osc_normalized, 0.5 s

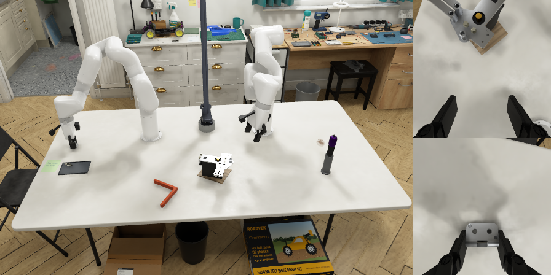R 125 -760 790, 0 0 -100, -98 -19 0, 49. L 366 205 956, 10 -28 -96, -94 -34 0, 80. Camera 1769 -90 1938, -82 4 -58, 6 100 -2

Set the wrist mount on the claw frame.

[0.038, 0.023, 0.191, 0.082, -0.036, 0.013, 0.16, 0.023, -0.145, 0.202, -0.115, -0.015, 0.035, -0.65]
